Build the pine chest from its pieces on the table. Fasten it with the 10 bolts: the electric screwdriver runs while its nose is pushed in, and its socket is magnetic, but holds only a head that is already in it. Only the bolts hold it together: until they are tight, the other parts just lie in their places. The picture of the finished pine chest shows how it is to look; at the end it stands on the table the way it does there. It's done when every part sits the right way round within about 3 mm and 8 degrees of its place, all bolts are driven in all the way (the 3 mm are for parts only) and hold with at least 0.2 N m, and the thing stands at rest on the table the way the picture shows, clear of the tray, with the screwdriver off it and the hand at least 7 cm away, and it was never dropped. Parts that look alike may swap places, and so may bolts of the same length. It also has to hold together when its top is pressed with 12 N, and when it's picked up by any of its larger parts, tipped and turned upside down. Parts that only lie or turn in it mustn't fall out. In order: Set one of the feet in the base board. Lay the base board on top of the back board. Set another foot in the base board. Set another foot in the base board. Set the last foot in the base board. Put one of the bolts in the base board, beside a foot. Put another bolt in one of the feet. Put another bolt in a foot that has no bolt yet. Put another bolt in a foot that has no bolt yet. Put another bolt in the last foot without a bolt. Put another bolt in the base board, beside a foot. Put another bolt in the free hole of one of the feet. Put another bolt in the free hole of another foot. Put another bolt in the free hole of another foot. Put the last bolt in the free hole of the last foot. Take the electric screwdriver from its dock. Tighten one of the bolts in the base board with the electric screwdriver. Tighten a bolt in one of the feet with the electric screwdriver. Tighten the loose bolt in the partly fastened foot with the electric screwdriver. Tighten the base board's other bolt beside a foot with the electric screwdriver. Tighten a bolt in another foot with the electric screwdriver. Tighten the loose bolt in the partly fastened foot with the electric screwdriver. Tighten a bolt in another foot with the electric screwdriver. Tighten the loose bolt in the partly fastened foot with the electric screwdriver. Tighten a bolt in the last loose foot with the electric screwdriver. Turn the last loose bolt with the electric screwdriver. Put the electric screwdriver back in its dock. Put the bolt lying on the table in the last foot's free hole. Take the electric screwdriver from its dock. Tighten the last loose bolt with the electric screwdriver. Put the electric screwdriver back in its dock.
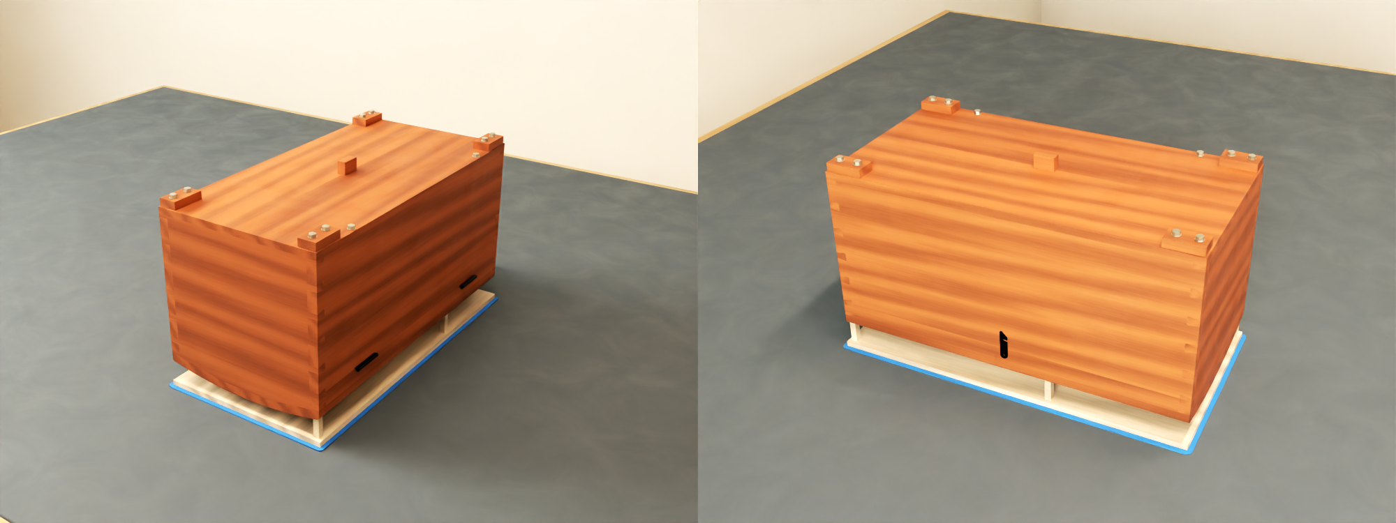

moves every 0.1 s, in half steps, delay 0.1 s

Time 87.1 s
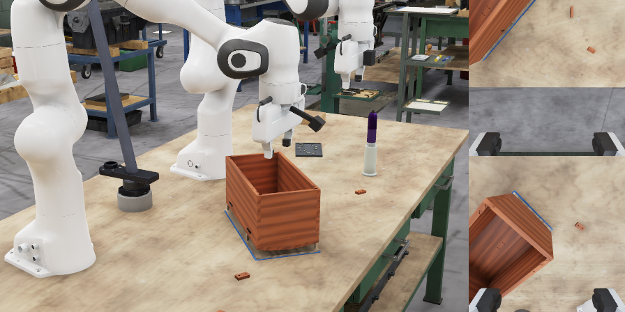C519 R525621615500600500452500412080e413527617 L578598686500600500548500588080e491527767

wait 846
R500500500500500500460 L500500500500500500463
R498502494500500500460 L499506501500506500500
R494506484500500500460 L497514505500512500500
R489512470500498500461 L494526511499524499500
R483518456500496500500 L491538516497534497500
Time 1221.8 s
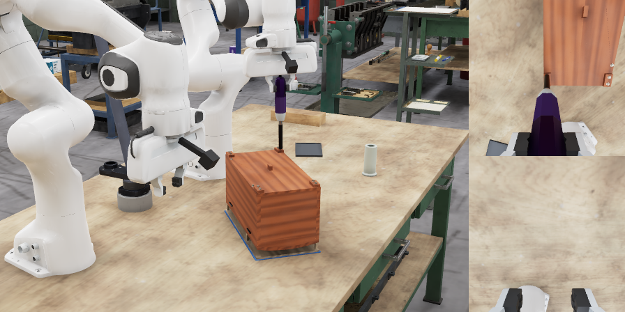C519 R469619550500600500448500414042e376529614 L531605695503600494403502474028e470531800

hold
hold
hold
hold
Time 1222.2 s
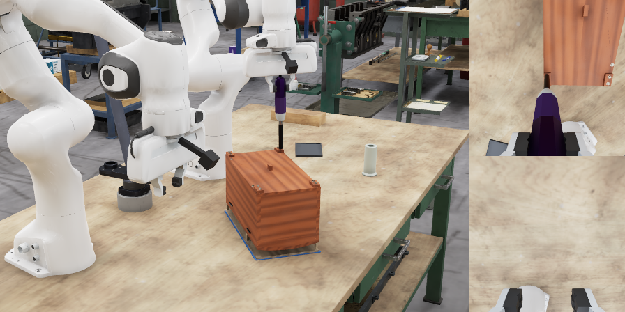C519 R469619550500600500448500414042e376529614 L531605695503600495403502474028e470531800

hold
hold
hold
hold
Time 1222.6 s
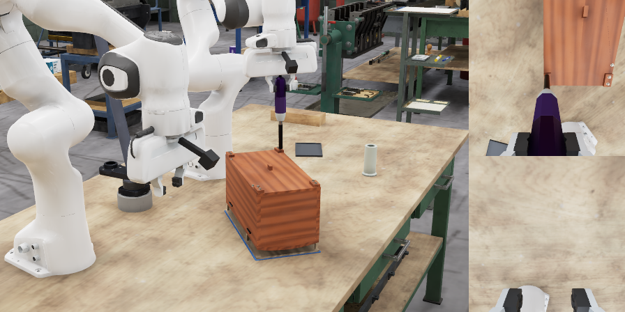C519 R469619550500600500448500414042e376529614 L531605695503600494403502474028e470531801

hold
hold
hold
hold
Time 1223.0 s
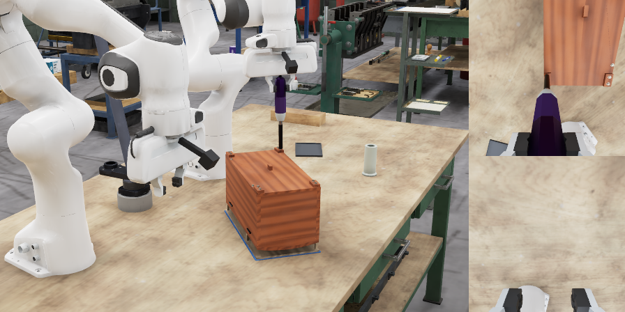C519 R469619550500600500448500414042e376529614 L531605695503600494403502474028e470531801

hold
hold
hold
hold
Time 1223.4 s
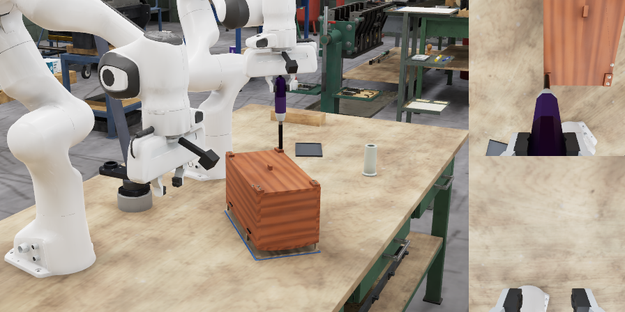C519 R469619550500600500448500414042e376529614 L532605695503600494403502474028e470531801

hold
hold
hold
hold
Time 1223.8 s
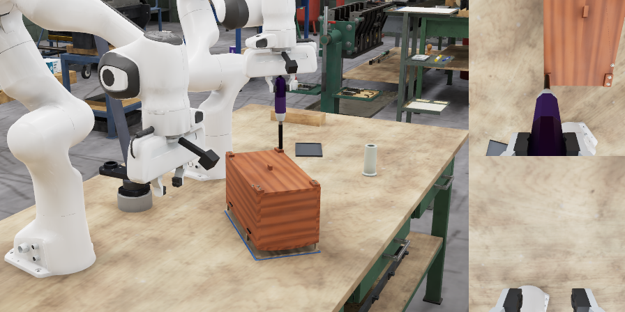C519 R469619550500600500448500414042e376529614 L531605695503600494403502474028e470531801

hold
hold
hold
hold
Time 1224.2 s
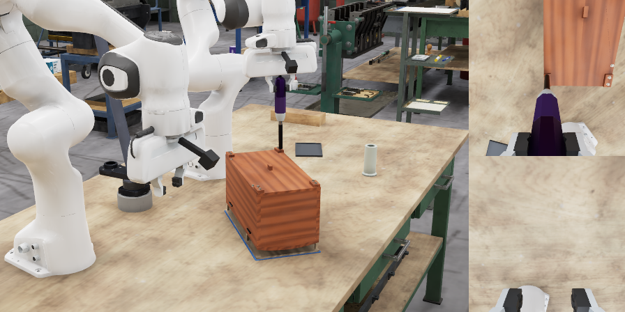C519 R469619550500600500448500414042e376529614 L531605695503600494403502474028e470531801

hold
hold
hold
hold
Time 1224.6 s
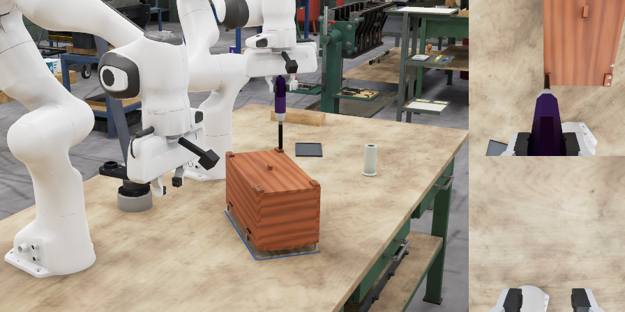C519 R469619550500600500448500414042e376529614 L531605695503600494403502474028e470531801

hold
hold
hold
hold
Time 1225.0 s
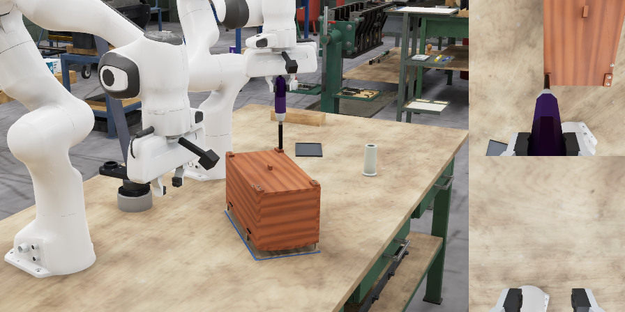C519 R469619550500600500448500414042e376529614 L531605695503600494403502474028e470531801

hold
hold
hold
hold
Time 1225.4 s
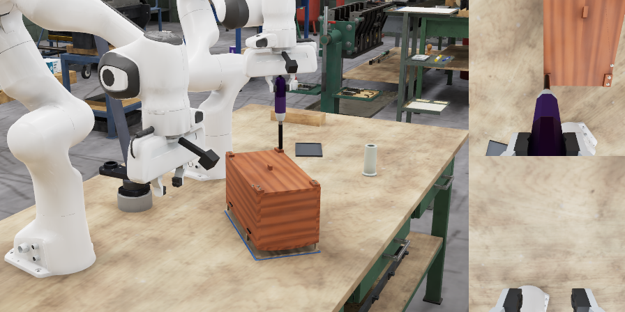C519 R469619550500600500448500414042e376529614 L531605695503600494403501474028e470531801

hold
hold
hold
hold
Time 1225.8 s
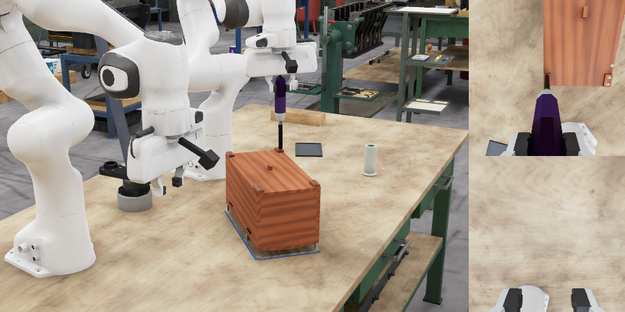C519 R469619550500600500448500414042e376529614 L531605695503600494403502474028e470531801

hold
hold
hold
hold
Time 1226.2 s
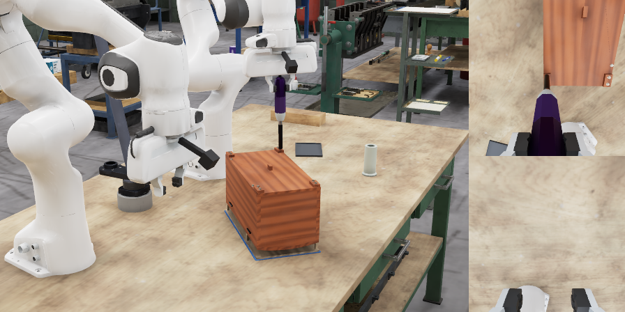C519 R469619550500600500448500414042e376529614 L532605695503600494403501474028e470531800

hold
hold
hold
hold
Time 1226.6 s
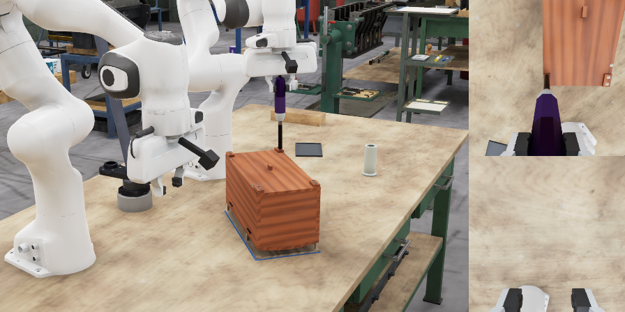C519 R469619550500600500448500414042e376529614 L531605695502600494403501474028e470531801

L500506500
L500504500
hold
hold
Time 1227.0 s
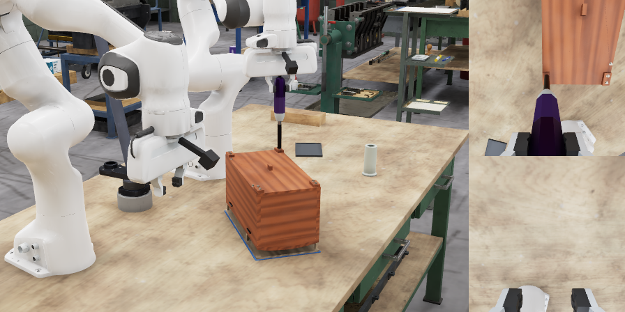C519 R469619550500600500448500414042e376529614 L531605695503600496403502474028e470531800

hold
hold
L499504501
hold
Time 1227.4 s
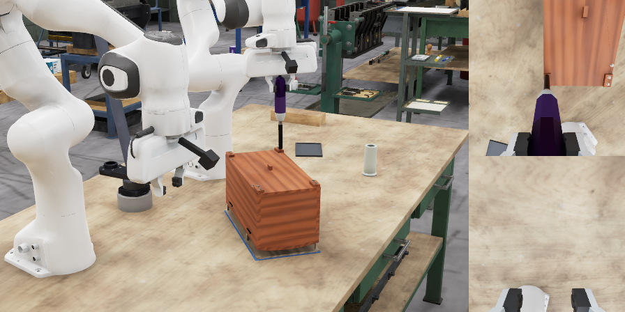C519 R469619550500600500448500414042e376529614 L531605695503600494403502474028e470531800

hold
hold
hold
L497506500
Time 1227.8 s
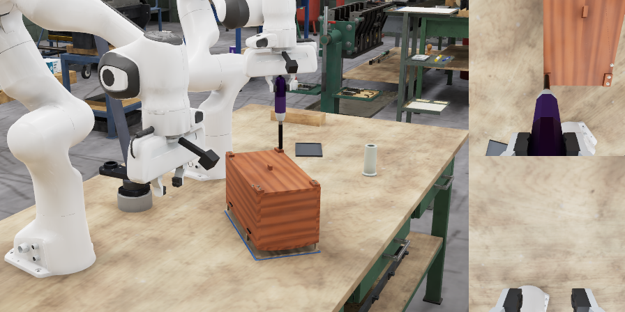C519 R469619550500600500448500414042e376529614 L531605695504600494403502474028e470531801

L499504501
hold
L499506501
L497506500
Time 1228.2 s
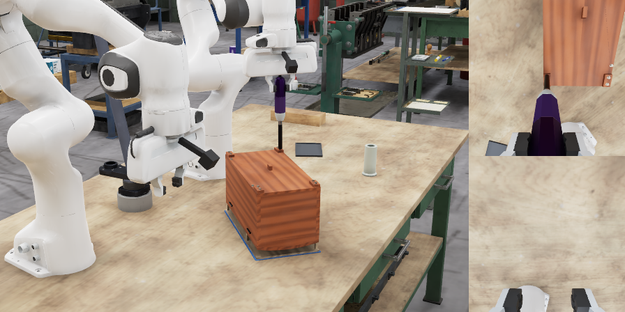C519 R469619550500600500448500414042e376529614 L532605695503600494403501474028e470531801

L499504501
hold
hold
hold
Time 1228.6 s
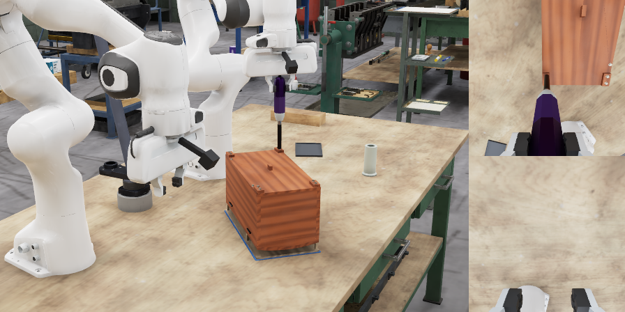C519 R469619550500600500448500414042e376529614 L531605695502600495403500474028e471531800

hold
hold
hold
hold
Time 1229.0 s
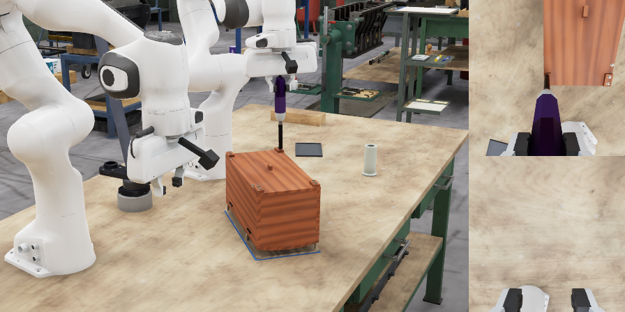C519 R469619550500600500448500414042e376529614 L531605695503600494403502474028e470531801

hold
hold
hold
hold
